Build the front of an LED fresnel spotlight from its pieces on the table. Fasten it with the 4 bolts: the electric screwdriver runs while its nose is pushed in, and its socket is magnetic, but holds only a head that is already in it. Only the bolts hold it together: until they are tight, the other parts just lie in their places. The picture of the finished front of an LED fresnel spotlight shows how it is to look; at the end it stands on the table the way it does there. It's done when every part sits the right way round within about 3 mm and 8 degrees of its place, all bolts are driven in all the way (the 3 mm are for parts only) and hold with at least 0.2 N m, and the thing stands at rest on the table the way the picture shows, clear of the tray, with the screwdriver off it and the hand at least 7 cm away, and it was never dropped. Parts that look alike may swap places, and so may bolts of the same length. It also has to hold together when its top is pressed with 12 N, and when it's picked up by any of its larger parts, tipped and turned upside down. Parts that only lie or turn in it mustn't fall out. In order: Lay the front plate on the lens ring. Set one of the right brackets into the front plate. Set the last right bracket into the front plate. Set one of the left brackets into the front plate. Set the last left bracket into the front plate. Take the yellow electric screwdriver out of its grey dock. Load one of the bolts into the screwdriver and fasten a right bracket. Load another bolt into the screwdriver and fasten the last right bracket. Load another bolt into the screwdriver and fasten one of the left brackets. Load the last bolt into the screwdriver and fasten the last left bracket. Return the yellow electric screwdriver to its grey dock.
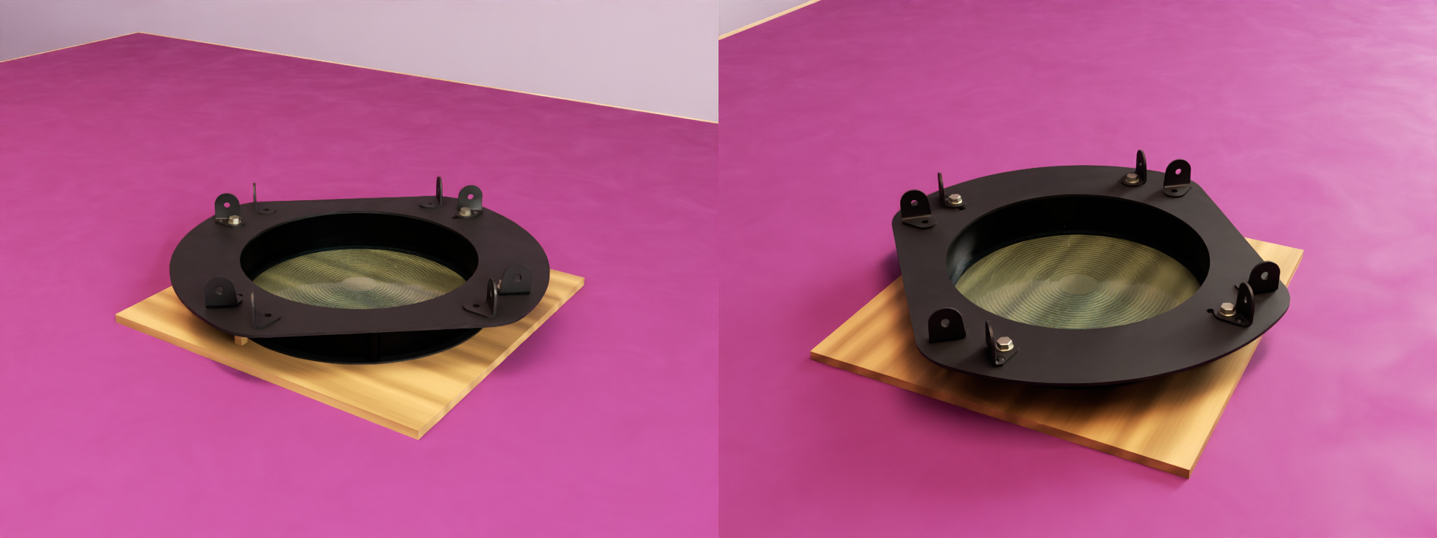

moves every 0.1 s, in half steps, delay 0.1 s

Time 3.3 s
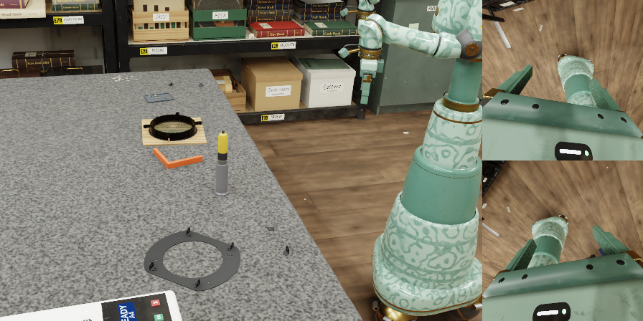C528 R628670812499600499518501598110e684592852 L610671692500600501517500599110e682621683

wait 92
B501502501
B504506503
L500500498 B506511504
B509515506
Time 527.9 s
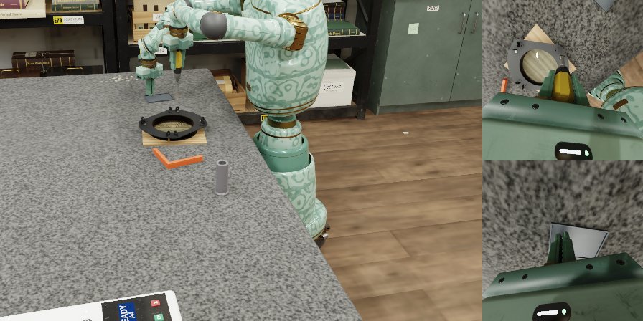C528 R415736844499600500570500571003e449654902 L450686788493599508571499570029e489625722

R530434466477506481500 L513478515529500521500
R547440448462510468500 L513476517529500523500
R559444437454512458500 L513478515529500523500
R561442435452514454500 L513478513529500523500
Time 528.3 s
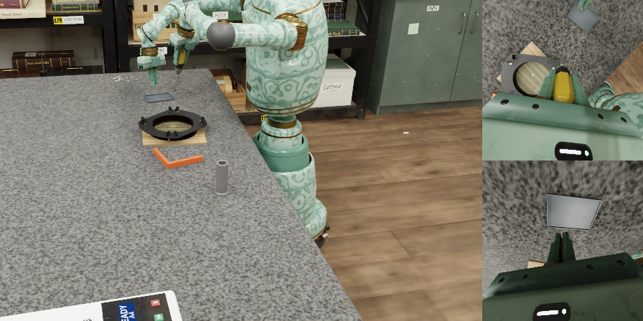C528 R423723836515597480574503567003e450650906 L452682792477593528572496570029e495630712

R557454439458512460500 L513478513529502523500
R553470443464508466500 L513476515529502523500
R542492454477506477500 L509484516523500517500
R527510471 L501498516514500509500
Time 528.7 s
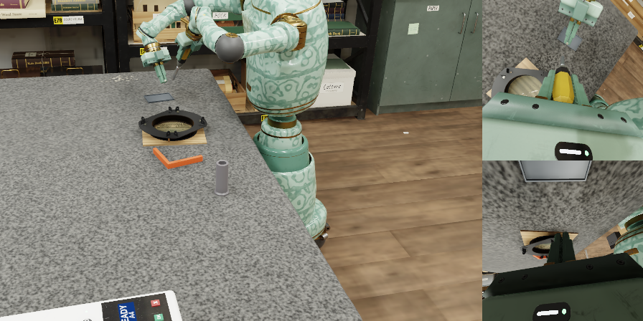C528 R434715824536581453579500561003e451654909 L454677795463581547573494568029e502637703

R513512485496500496500 L497506514508500504500
R504506496 L496506508
L498502504
hold
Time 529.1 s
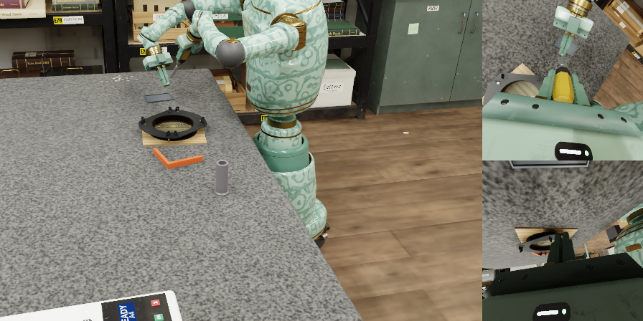C528 R436717821538578451580499560003e451657908 L453678797461577550573492568029e502641703

hold
hold
L502498500
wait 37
L500502500
L494512504
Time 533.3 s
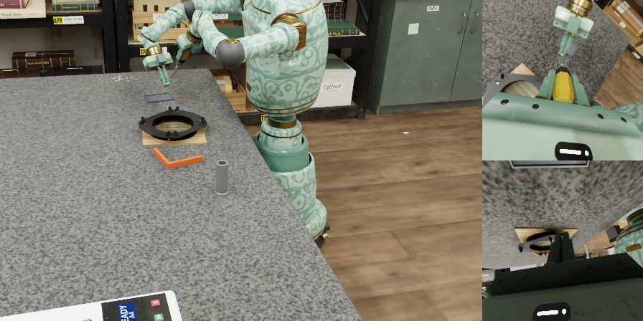C528 R436717821538578451580499560003e451657908 L453679797461577550573492568029e502641703

L491522510
L489526515
L489526517500500502500
L491520514
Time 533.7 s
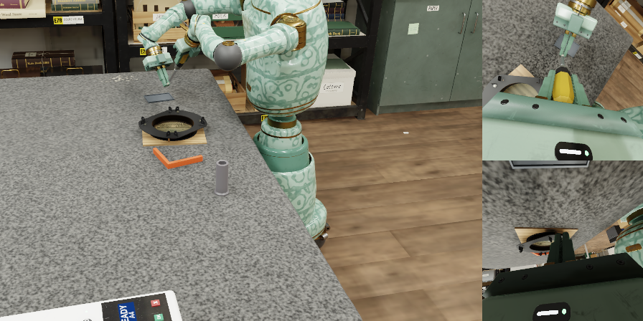C528 R436717821538578451580499560003e451657908 L451683799461577550573492568029e500644705

L495514510
L496508506
L498504504502498498500
L500502504504492496500
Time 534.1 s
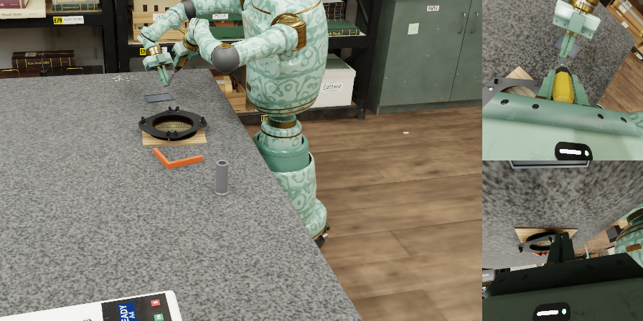C528 R436717821538578451580499560003e451657908 L449687801461577550573493568029e498647707

R502496500 L502500502508486492500
R502496500 L502500502507484490500
L500500500507484490500
L500500500507484490500
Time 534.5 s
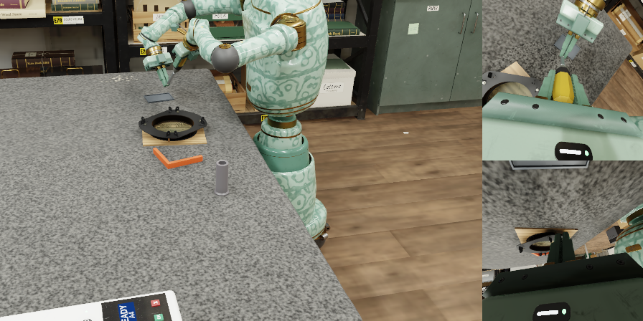C528 R436717821538578451580499560003e451657908 L449687802461577550565485574029e498647707

L502502500509484490500
L504500500507482490500
L504500502507482490500
L502498504507484490500
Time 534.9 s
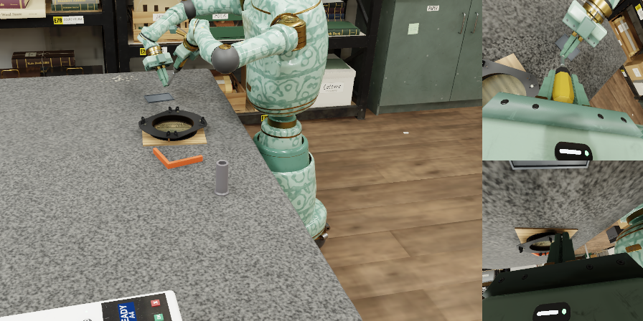C528 R436717821538578451580499560003e451657908 L450687801461577550554476581029e498648707

L500498506509484490500
L498496506509484490500
L498498504509484490500
L496498502508484492500
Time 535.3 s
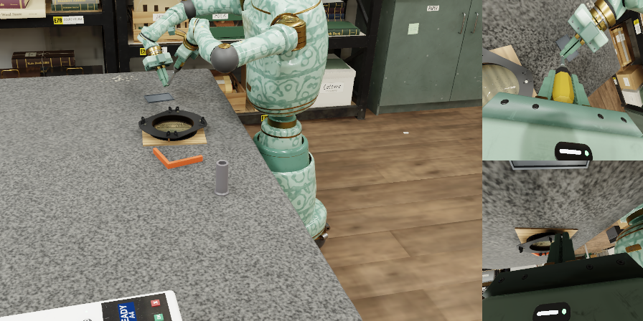C528 R436717821538578451580499560003e451657908 L450687802461578550541467585029e498647707

L496500500508484492500
L496500498509484490500
L498502496504492496500
L502502500489522517500
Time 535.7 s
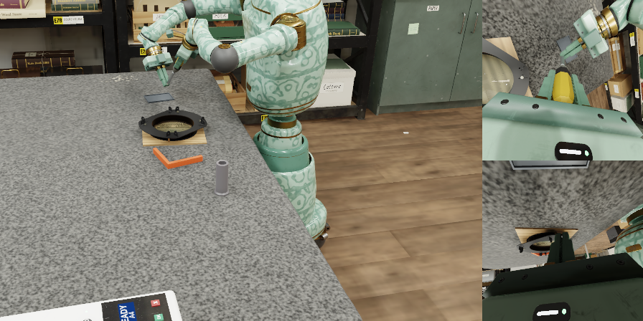C528 R436717821538578451580499560003e451657908 L449687802461577550529459586029e498648707

L502502502474552535500
L502500504466564542500
L502500502466568544500
L502500502466568544500
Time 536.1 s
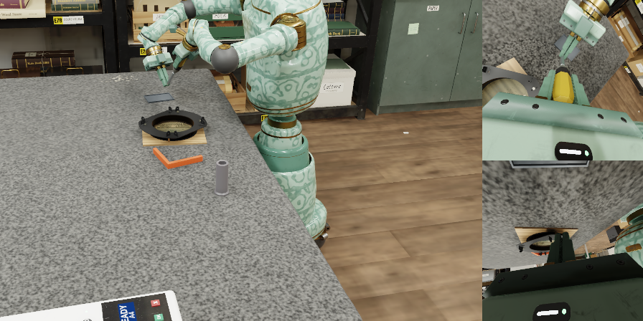C528 R436717821538578451580499560003e451657908 L449687802461577550566485574029e498648707

L502500500466568544500
L502498500466566542500
L502500500476550531500
L500500500498502502500
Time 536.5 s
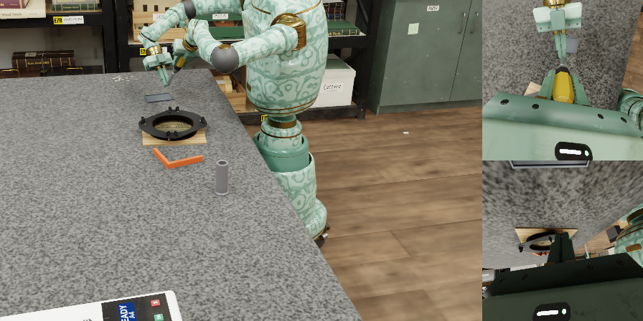C528 R436717821538578451580499560003e451657908 L449687802462577551591523533029e498648707

L500500500521456473500
L500500500530436458500
L500500500528440463500
L502500500517464479500
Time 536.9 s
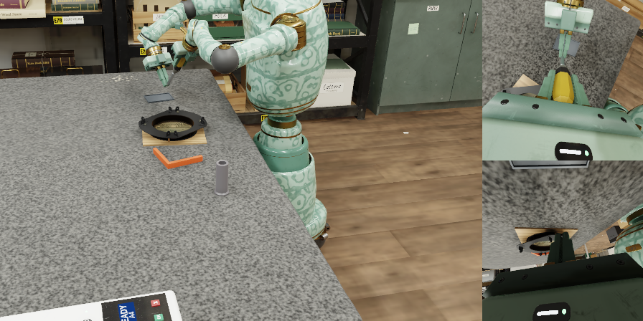C528 R436717821538578451580499560003e451657908 L449688802462577551580500560029e498648707

hold
hold
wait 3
L500498500
hold
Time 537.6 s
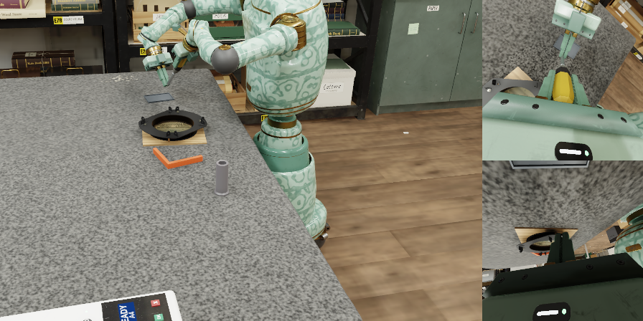C528 R436717821538578451580499560003e451657908 L449688802461577551573493568029e498648707

hold
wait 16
L502498500498500500500
hold
hold
